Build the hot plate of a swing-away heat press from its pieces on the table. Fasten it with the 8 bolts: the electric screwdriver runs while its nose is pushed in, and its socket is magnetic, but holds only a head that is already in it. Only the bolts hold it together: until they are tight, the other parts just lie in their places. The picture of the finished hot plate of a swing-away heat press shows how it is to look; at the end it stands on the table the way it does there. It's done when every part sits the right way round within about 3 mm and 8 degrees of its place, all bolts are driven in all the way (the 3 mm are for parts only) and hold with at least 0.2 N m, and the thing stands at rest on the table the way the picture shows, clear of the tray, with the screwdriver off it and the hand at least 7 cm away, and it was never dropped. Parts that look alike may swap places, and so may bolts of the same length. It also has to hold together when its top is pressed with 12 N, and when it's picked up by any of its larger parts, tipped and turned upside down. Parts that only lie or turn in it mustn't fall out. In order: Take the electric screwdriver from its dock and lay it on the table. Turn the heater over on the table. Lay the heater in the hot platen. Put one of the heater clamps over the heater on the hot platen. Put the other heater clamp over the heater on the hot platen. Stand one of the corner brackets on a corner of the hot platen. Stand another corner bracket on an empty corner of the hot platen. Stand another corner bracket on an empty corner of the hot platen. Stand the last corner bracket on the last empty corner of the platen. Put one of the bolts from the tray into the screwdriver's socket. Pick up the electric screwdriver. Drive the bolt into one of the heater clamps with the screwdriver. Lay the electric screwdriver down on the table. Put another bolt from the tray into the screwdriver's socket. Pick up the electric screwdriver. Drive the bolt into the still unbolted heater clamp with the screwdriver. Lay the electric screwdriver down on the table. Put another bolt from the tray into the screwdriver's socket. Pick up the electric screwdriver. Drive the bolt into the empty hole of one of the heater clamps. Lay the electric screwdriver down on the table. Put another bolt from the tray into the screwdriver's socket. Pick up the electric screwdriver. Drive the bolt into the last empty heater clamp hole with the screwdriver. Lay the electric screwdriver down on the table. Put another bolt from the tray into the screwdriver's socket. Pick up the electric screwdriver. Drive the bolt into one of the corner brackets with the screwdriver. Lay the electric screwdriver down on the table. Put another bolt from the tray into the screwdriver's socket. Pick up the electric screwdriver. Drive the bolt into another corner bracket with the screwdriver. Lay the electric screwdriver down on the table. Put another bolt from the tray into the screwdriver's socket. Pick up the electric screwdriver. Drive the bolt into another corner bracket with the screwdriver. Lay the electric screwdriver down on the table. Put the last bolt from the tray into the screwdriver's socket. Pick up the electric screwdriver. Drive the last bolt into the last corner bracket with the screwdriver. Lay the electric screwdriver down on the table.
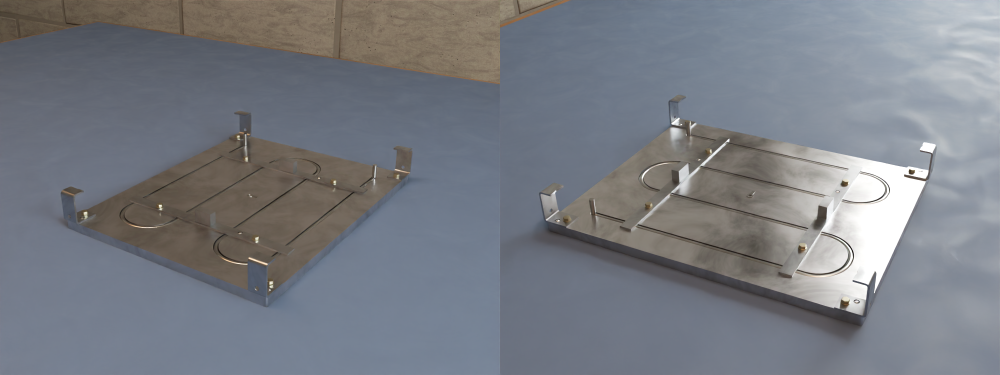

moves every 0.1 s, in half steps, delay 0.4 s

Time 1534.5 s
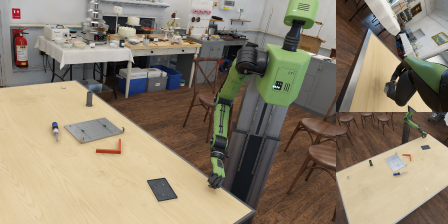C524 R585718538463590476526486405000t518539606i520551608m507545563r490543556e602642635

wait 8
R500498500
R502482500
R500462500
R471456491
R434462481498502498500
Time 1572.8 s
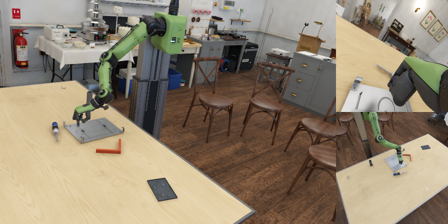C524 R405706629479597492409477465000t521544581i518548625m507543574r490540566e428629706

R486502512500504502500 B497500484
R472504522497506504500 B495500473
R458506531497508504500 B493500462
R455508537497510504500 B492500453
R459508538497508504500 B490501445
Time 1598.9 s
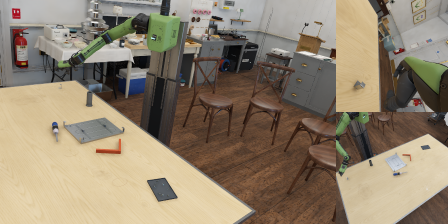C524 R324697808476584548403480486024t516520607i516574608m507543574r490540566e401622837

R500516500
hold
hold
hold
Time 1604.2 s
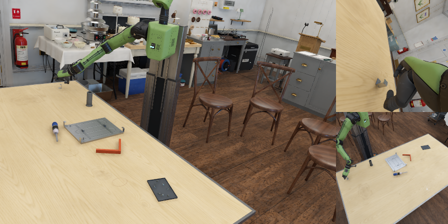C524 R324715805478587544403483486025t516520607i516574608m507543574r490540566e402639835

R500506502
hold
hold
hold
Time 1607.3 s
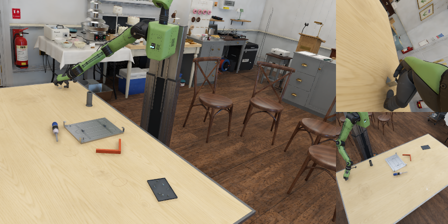C524 R324723804481590539402486485022t516521607i517573608m507543574r490540566e404644832

Rt500502500i500495500
Rt500503500i500495500
Rt500504500i500495500
Rt500504500i500495500
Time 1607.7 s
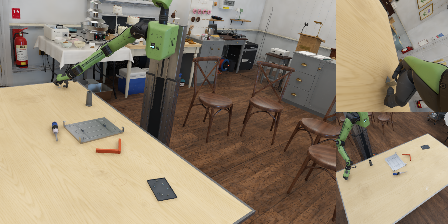C524 R324723804481590539402486485015t517525607i518566608m507543574r490540566e404644832

Rt500504500i500495500
Rt500504500i500495500
Rt501504500i501495500
Rt501504500i501495500
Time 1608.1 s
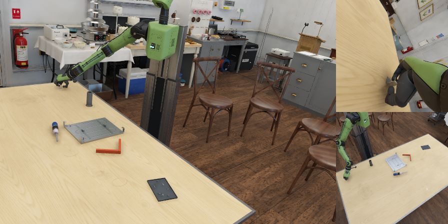C524 R324723804481590539402486485008t517529607i518560608m507543574r490540566e404644832

Rt500504500
Ri500497500
Rt500503500
Rt500505499
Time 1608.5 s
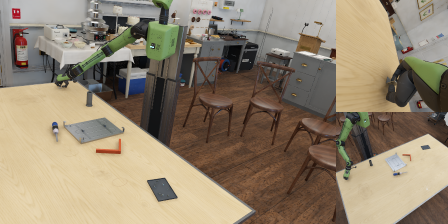C524 R324723804481590539402486485000t518534607i519554608m507543574r490540566e404644832

Rt501503498i501497498r500500499
Rt501505496i502493495m500500497r500500497
Rt501508494i502490493
Ri500492494m500500497r500500497
Ri500492495m500500497r500500497
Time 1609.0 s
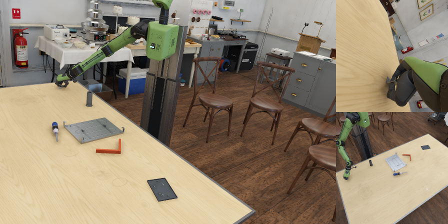C524 R324723804481590539402486485000t518538607i519551609m507543574r490540566e404644832

Rt502509496i501491495m500500497r500500497
Rm500500497r500500497
Rm500500497r500501497
Rt502510495m500500497
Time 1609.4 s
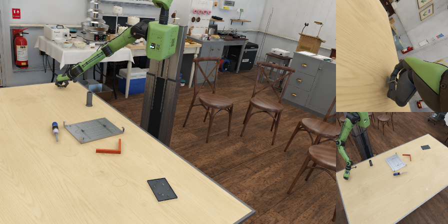C524 R324723804481590539402486485000t517538606i521550607m507543571r490540563e404644832

R500496500m500500497r500501497
R500490500502500502500m500500497
R500482500i502491494m500501498r500501498
R500478500501500504500
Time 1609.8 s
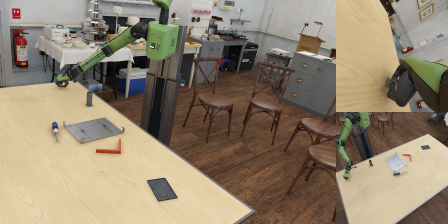C524 R324723804481590539402486485000t517538606i519550608m507543567r490541559e404644832

R500478500501500504500m500501499r500501499
R502482500
R500488500
R500494500
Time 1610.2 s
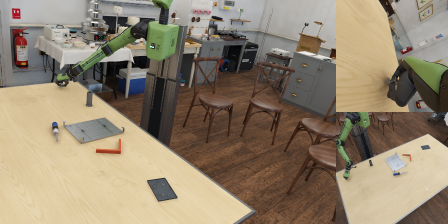C524 R324721805480590540402485485000t517538606i519550608m507544564r490542556e404643833

R500498500500500500500
hold
hold
hold
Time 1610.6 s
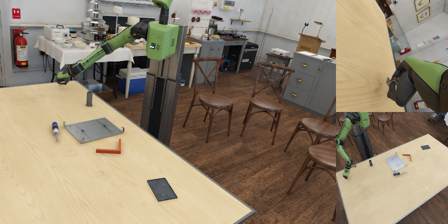C524 R324717805478589540403483485000t517538606i519550608m507545563r490543555e403640835

hold
hold
hold
hold
hold
Ri502491493
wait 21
Rt503509495
hold
hold
hold
hold
hold
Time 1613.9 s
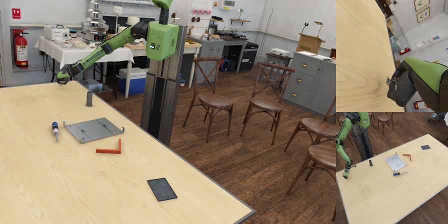C524 R324717805478589540403482485000t517538606i519550608m507545563r490543555e403640835

hold
hold
Rt501509496
hold
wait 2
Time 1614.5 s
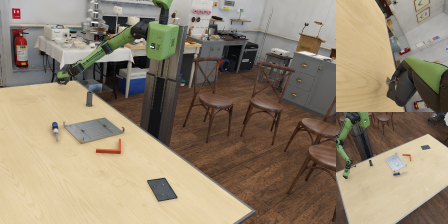C524 R324717805478589540403482485000t518538606i520549607m507545563r490543555e403640835

R502494500
R502480500e500482500
R500468500e500468498
R500466498
R502482500
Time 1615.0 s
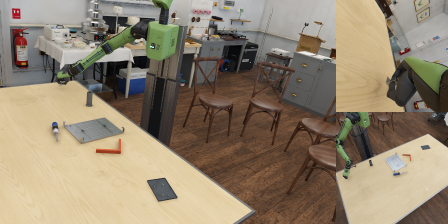C524 R324717805478589540403482485000t518538606i520550607m507545563r490543555e403640835

R500494500
hold
hold
hold
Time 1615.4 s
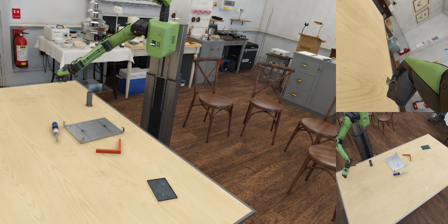C524 R324711805477589540403482485000t518538606i520550607m507545563r490543555e403635835

hold
hold
R500498500500500500500
R500490500500500502500
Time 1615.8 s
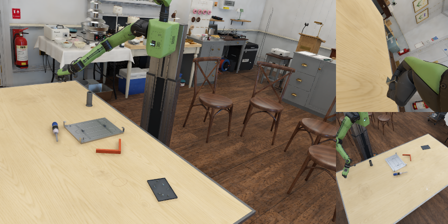C524 R324711805477588540403482485000t518538606i520550607m507545563r490543555e402635836

R502486500502500502500
R502490500
hold
hold
hold
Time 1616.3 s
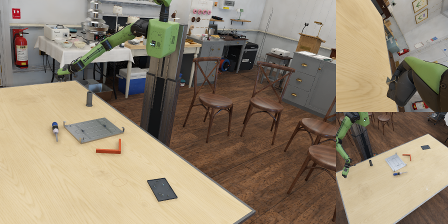C524 R324710804476588540403481485000t518538606i520550607m507545563r490543555e402634836

hold
B500500501
R501498494 B500500507
R499498480498496500500 B500500516
R501496462498494498500 B500500526
R501496449500492498500 B500500535
R503494446501492496500 B500500544
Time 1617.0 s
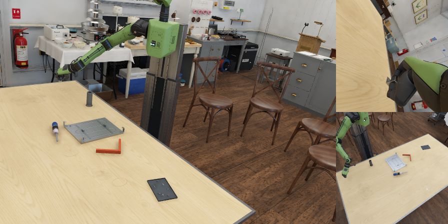C524 R324709804476588541403481484000t518538606i520550607m507545563r490543555e402633836

R505494448498492498500 B500500551
R508494453498492498500 B500500559
R509496457498490498500 B500500565
R511496459500492498500 B500500572
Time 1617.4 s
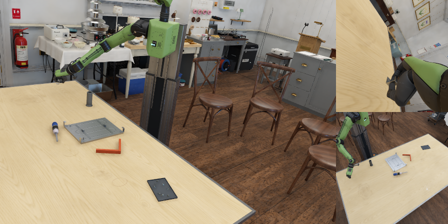C524 R324709786473589538405482475000t518538606i520550607m507545563r490543555e400635826

R512496464500494498500 B500500576
R514496468498494498500 B500500580
R512498476498494498500 B500500583
R511498482 B500500585
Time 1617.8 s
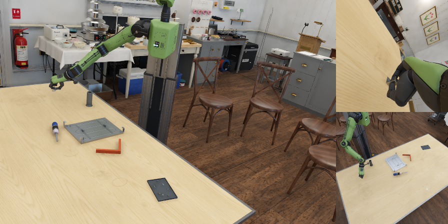C524 R331708745467589530413484454000t518538606i520550607m507545563r490543555e398639804

R508498487500496500500 B500500586
R508498491 B500500586
R503498496 B500500584
R499500504500502500500 B500500582
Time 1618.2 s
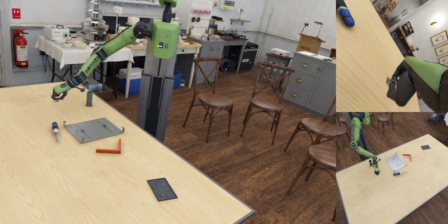C524 R351707700462590520428485432000t518538606i520550607m507545563r490543555e401641775

R492500509 B500500577
R488500512500504502500 B500500573
R482500513 B500500567
R477502516498504502500 B500500562
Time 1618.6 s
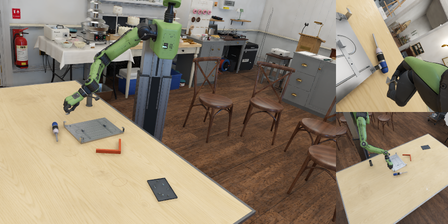C524 R382707663458590510449485415000t518538606i520550607m507545563r490543555e411642749

R473502518498506502500 B500500554
R468502519498508502500 B500500546
R462504522500508502500 B500500537
R455504523499508504500 B500500528
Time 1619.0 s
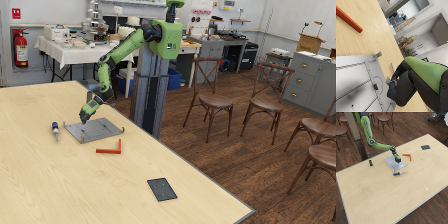C524 R411707640456590501466485407000t518538606i520550607m507545563r490543555e422641730

R453504524497510504500 B500500518
R453504524498510502500 B500500509
R453504524498508502500
R460504522498508502500
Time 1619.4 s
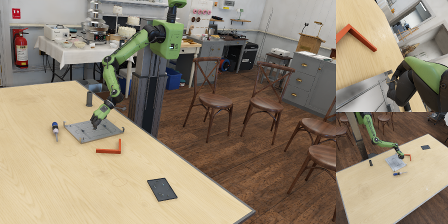C524 R426708632455589496475483405000t518538606i520550607m507545563r490543555e429638720

R473502514
R486500508500502502500
hold
hold
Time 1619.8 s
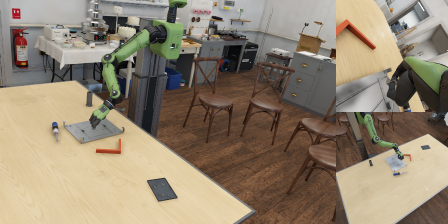C524 R423709634453588496472481406000t518538606i520550607m507545563r490543555e427635719

hold
hold
hold
hold
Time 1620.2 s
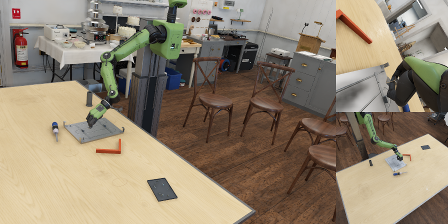C524 R418709636452588497470480407000t518538606i520550607m507545563r490543555e425633720

hold
R501498504500502500500
R503498519498508500500
R506496538498516500500
R510496563498524502500
R513496579498528502500
R511498589498530502500
R510498593497532504500
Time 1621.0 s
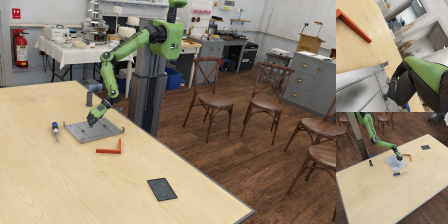C524 R419709638453588498467480408000t518538606i520550607m507545563r490543555e425633720

R510500593497532504500
R508500593497530504500
R508500593498528502500
R508502593498528502500
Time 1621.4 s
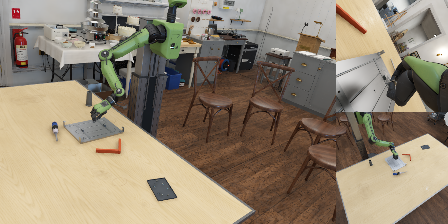C524 R421708655452587505449477417000t518538606i520550607m507545563r490543555e422631724

R507504588498528502500
R506506582500526502500
R505508566500520500500
R504508547500514500500
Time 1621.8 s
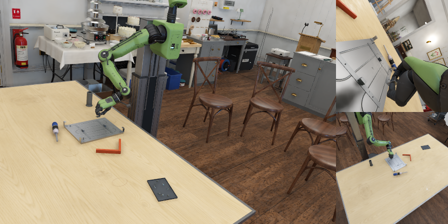C524 R424708674452587513434474430000t518538606i520550607m507545563r490543555e420632731

R502506525
hold
hold
hold
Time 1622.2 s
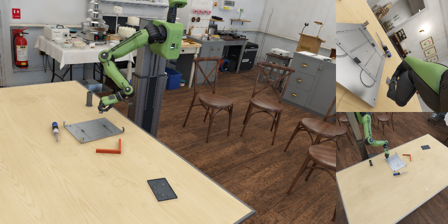C524 R425709690454587519424473442000t518538606i520550607m507545563r490543555e419635738

hold
hold
hold
hold
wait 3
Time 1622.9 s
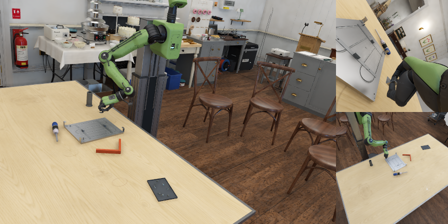C524 R425710692455587520423473443000t518538606i520550607m507545563r490543555e419636739

hold
hold
R500500502
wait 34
R504500503
R512498510502498498500
R519496518503496494500
R525498522503494492500
R523498522503496492500
R514500513
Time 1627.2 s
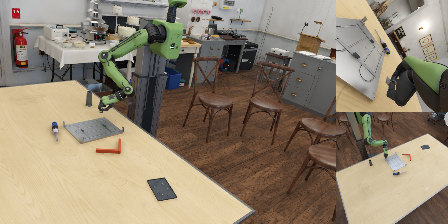C524 R425710692455587520422473443000t518538606i520550607m507545563r490543555e419636739

hold
hold
R500500500
hold
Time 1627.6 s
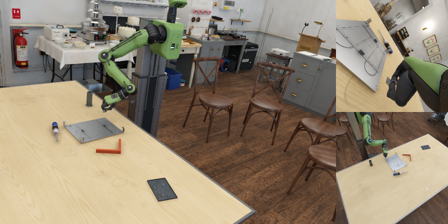C524 R430709696458588521423477440000t518538606i520550607m507545563r490543555e418636742

hold
R500504500
R500514500e500514500
R500522500e498524500
R502520500
hold
